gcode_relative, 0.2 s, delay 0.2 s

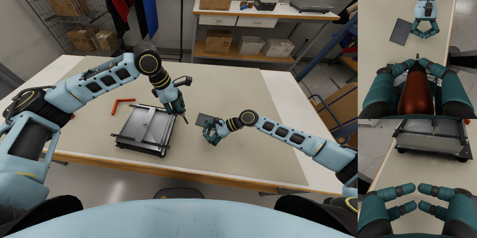R 404 -126 77, 0 75 -67, 100 0 -1, 2, tips 19 -10 108, 19 8 107, -19 9 107, -19 -9 107. L 434 0 253, 0 -37 -93, -100 0 0, 6, tips 21 10 128, 19 -12 130, -19 -3 129, -19 7 130. Base. Head 0 55. Camera 126 -1 624, 57 0 -82, 0 -100 0

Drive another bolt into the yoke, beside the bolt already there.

T1 G91 G1 X16.2 Y-12.6 Z-1.8 A-9.0 B-0.1 C-3.9 S7.6
T2 G91 G1 X28.1 Y32.8 Z0.3 A3.9 B-0.1 C-0.1 S0.2
